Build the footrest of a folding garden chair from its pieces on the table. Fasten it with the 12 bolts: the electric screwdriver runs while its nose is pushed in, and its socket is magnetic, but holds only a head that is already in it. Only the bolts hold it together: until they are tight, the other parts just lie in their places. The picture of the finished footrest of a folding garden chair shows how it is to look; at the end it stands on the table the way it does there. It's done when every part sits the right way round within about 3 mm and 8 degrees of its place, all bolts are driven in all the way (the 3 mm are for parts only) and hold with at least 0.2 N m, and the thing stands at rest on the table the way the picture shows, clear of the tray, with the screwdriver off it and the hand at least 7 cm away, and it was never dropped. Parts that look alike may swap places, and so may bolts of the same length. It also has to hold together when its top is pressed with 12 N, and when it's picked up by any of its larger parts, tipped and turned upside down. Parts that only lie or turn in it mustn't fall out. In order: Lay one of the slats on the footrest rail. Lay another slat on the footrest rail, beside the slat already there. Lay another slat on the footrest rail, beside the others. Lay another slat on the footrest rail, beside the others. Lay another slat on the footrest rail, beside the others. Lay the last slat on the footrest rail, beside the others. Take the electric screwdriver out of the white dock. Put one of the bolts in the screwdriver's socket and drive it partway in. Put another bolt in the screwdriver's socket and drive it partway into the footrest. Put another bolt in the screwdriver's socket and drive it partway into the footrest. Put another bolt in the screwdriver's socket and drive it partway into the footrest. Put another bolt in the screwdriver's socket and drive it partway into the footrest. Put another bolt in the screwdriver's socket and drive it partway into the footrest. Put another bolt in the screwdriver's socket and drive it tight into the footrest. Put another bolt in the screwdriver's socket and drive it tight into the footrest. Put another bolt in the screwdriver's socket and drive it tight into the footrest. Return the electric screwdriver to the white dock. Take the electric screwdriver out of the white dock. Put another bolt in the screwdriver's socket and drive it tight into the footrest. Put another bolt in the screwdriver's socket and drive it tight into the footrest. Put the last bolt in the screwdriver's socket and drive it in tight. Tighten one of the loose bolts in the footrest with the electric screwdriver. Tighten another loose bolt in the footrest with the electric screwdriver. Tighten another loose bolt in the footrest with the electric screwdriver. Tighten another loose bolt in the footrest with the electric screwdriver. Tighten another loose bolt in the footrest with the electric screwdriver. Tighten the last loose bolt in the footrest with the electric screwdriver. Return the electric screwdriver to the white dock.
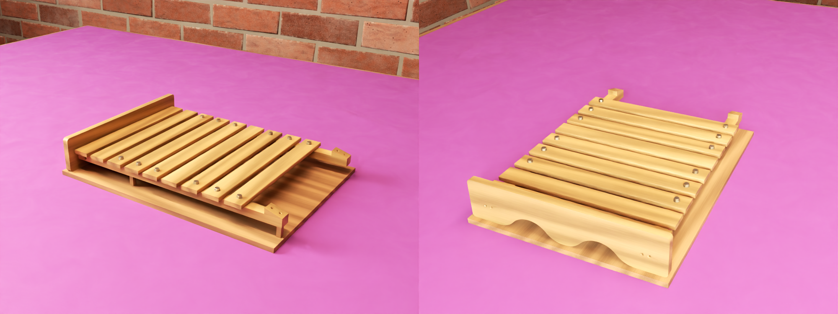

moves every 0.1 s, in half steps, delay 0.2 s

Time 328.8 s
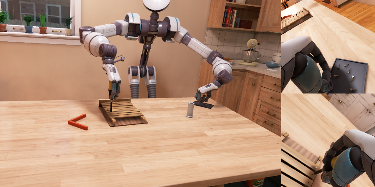C517 R467596550489599508543511410020t522538653i534578655m509580654e405522666 L625628643497598517598500518000t524449633i528435636m509446587e670556742

R499504501501494499500
R500502500500494500500
R500502500500494500500
R501502501500492500500
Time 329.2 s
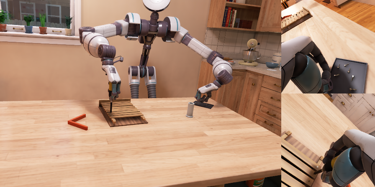C517 R467597550489599507546512412020t522538653i534578655m509580654e405523667 L625628643497598517598500518000t524449633i528435636m509446587e670556742

R500502503500492500500
R498500504500494500500
R497498505500494500500
R497498505500494500500
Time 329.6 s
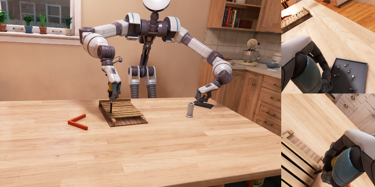C517 R467598550489599507551512415020t522538653i534578655m509580654e405523667 L625628643497598517598500518000t524449633i528435636m509446587e670556742

R498500504500494500500
R500502500500494500500
R500500497500494500500
R503500495500494500500
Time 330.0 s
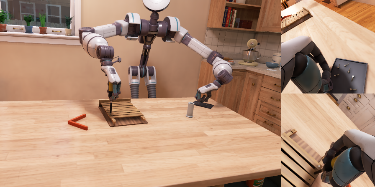C517 R467599551488599506554512417020t522538653i534578655m509580654e404524667 L625628643497598517598500518000t524449633i528435636m509446587e670556742

R504500496500494500500
R504498496500494500500
hold
R501496499
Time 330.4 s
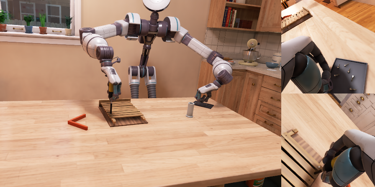C517 R467599550488599506558512419020t522538653i534578655m509580654e406524666 L625628643497598517598500518000t524449633i528435636m509446587e670556742

hold
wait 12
R500500500
hold
R499502501
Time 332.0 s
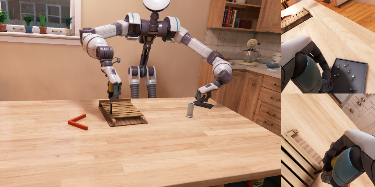C517 R468599550488599506558512420020t522538653i534578655m509580654e406524666 L625628643497598517598500518000t524449633i528435636m509446587e670556742

Re500494500
R499502501
R500500503
R500502506
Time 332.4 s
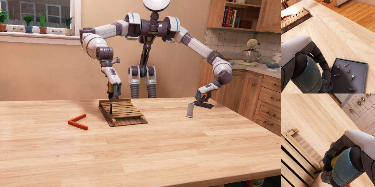C517 R467599550488599506558511420020t522538653i534578655m509580654e406524666 L625627643497598517598500518000t524449633i528435636m509446587e670556742

R500500506
hold
R501500499
R502500496
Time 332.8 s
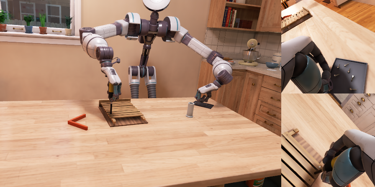C517 R467600551488599505558511419020t522539653i534578655m509580654e405524667 L625628643497598517598500518000t524449633i528435636m509446587e670556742

R503500495
R502500496
R502500496
hold
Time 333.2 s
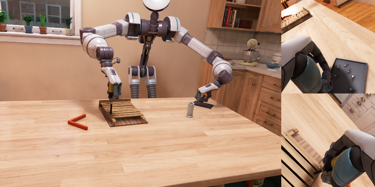C517 R468600550488599506558512420020t522538653i534578655m509580654e406524666 L625628644497598517598500518000t524449633i528435636m509446587e670556742

hold
hold
hold
hold
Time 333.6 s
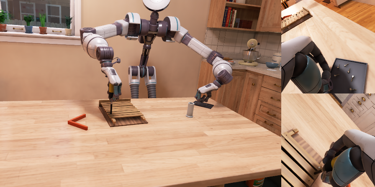C517 R468600550488599506558512420020t522538653i534578655m509580654e407524666 L625628644497598517598500518000t524449633i528435636m509446587e670556742

hold
hold
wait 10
R499500501
R498500504
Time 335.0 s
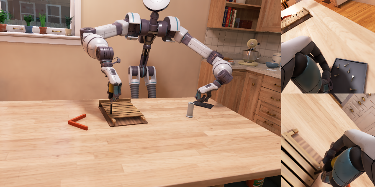C517 R468600550488599506558512420020t522538653i534578655m509580654e407524666 L625628644497598517598500518000t524449633i528435636m509446587e670556742

R498500504
R500500506
R500500506
R497498505
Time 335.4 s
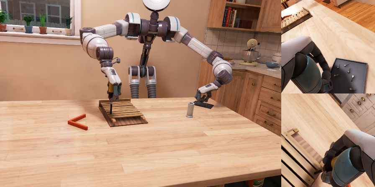C517 R467600550488599506558512419020t522539653i534578655m509580654e406524666 L625628643497598517598500518000t524449633i528435636m509446587e670556742

hold
R499500501t501523492
hold
hold
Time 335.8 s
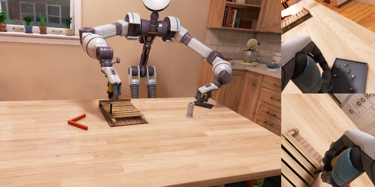C517 R467600551488599505558511419020t522539653i534578655m509581654e405524667 L625628643497598517598500518000t524449633i528435636m509446587e670556742

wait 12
R501500499
R502500496
R503500495
R505500493
R505500493
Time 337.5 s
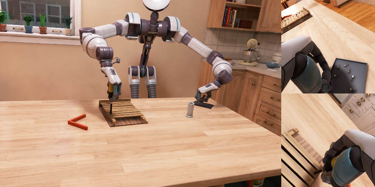C517 R467600550488599505558511419020t522539653i534578655m509580654e406524666 L625628643497598517598500518000t524449633i528435636m509446587e670556742

R503500495
R502500496
hold
hold
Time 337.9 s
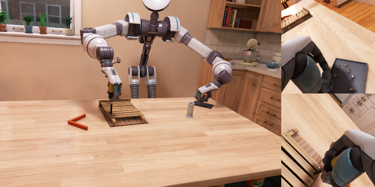C517 R468600549488599506558512420020t522538653i534578655m509580654e407524665 L625628644497598517598500518000t524449633i528435636m509446587e670556742

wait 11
R500500500
R499500501
R497500505
R495500507
R495500507
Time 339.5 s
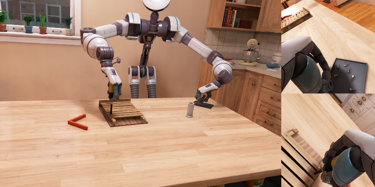C517 R468600550488599506558512420020t522538653i534578655m509580654e407524666 L625628643497598517598500518000t524449633i528435636m509446587e670556742

R498500507499498499500
hold
L500500500
hold
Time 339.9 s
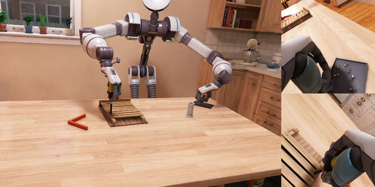C517 R467600551488599505559511420020t522538653i534578655m509580654e405524667 L625628643497598517598500518000t524449633i528435636m509446587e670556742

hold
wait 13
R500502497
R502504496
R502504496
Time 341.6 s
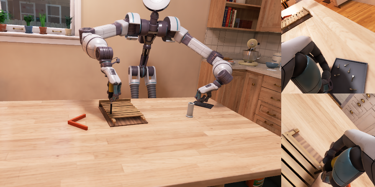C517 R467600551489599505559511420020t522538653i534578655m509580654e405524667 L625628643497598517598500518000t524449633i528435636m509446587e670556742

R502506496
R500508497
R501510499
hold
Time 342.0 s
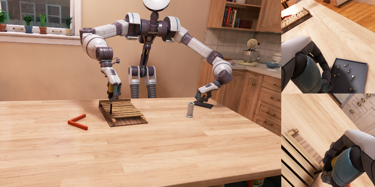C517 R467600550489599505559511420020t522538653i534578655m509580654e406525666 L625628644497598517598500518000t524449633i528435636m509446587e670556742

R500510500
R500508500
hold
hold
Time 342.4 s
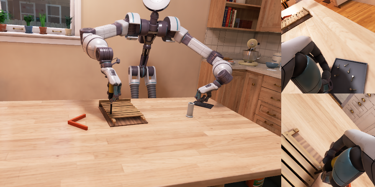C517 R467601550488599505559511420020t522538653i534578654m509580654e406525666 L625628644497598517598500518000t524449633i528435636m509446587e670556742

hold
hold
hold
hold
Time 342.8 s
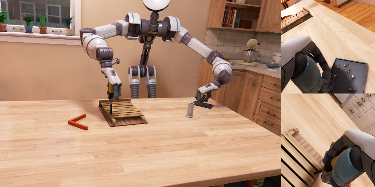C517 R467601550488599505559511420020t522538653i534578654m509580654e406525666 L625628644497598517598500518000t524449633i528435636m509446587e670556742

hold
hold
hold
hold
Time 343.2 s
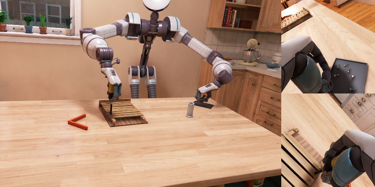C517 R467601550488599505559511420020t522538653i534578654m509580654e406525666 L625628644497598517598500518000t524449633i528435636m509446587e670556742

hold
hold
hold
hold
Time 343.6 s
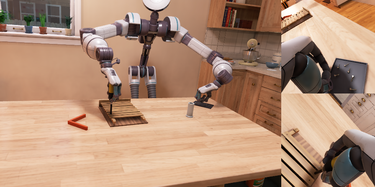C517 R467601550488599505559511420020t522538653i534578654m509580654e406525666 L625628644497598517598500518000t524449633i528435636m509446587e670556742

hold
hold
hold
hold
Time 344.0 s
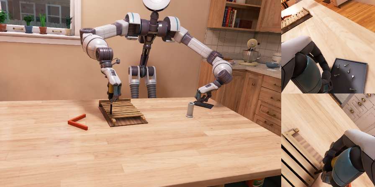C517 R467601550488599505559511420020t522538653i534578655m509580654e406525666 L625628644497598517598500518000t524449633i528435636m509446587e670556742

hold
hold
hold
hold
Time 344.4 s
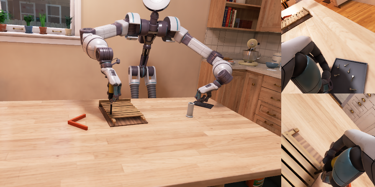C517 R467601550488599505559511420020t522538653i534578655m509580654e406525666 L625628644497598517598500518000t524449633i528435636m509446587e670556742

hold
hold
hold
R500504500
R500502500
R500500500
R500498500
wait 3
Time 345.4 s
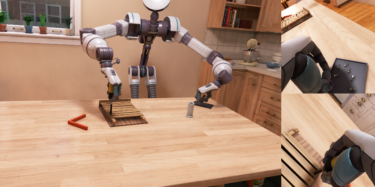C517 R467600550488599505559511420020t522538653i534578655m509580654e406525666 L625628643497598517598500518000t524449633i528435636m509446587e670556742

hold
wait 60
L501500501m500500501
L508502503500502500500t500502500i500498499m500500502
L516506509t500505501i499494500m500500503
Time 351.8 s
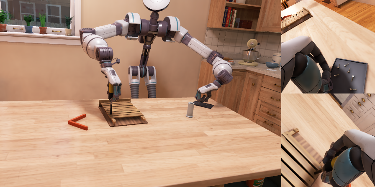C517 R467600550488599505559511420020t522538653i534578655m509580654e406525666 L625628643497598517598500518000t524449633i528435636m509446587e670556742

L522508513500502500500t500507501i499492500
L523508517500502500500m499500503
L525508516500504500500
L525510516m500500502
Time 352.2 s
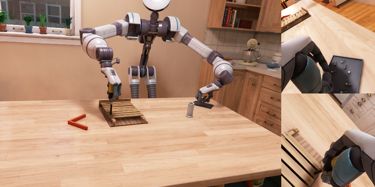C517 R467600550488599505559511420020t522538653i534578655m509580654e406525666 L629629646497599517599500517000t524455633i527428635m509446590e671556744

L525510516e511494509
Re499494499 L526510517500502500500m500500501
L526510517500504500500
L523508517
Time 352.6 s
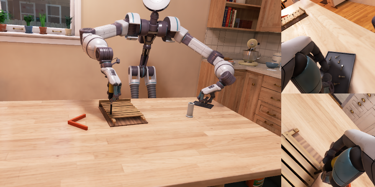C517 R467600550488599505559511420020t522538653i534578655m509580654e406525666 L634631649497598517599500515000t524457634i527427635m509446592e673555747

L520508517
L516504512500502500500
L510502505
hold
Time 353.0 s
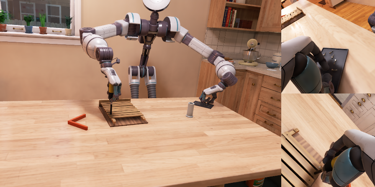C517 R467600550488599505559511420020t522538653i534578655m509580654e406524666 L638632652497599517599500513000t524457634i527427635m508446593e674555749

L500500500
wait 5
L500504500
L499506499
L500510500
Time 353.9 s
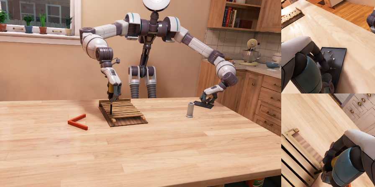C517 R467600550488599505559511420020t522538653i534578655m509580654e406524666 L638632652497599517599500513000t524457634i527427635m508446593e674555749

L500508500
L500510500
L500508500
L500508500
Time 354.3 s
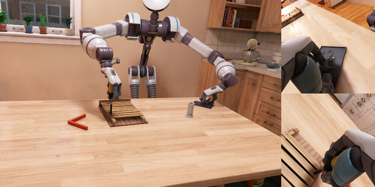C517 R467600550488599505559511420020t522538653i534578655m509580654e406524666 L638634652497599517599500513000t524457634i527427635m508446593e674556749

L501506501
hold
hold
Lt500501500
